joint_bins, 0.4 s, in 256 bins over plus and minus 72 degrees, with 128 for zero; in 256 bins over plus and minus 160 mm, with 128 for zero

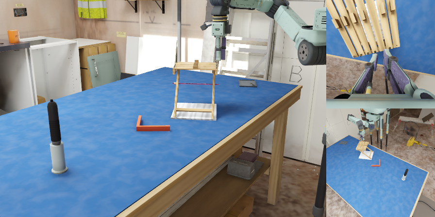R joints 45 115 -72 114 -58 95 62, 595 132 245, -2 0 -100, 22 -98 0, 15. Torso joints 620. Base. Camera -122 1554 529, 56 -77 -32, -81 -58 -1

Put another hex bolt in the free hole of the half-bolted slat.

146 119 135 131 124 137 103 22 128 128 128 128
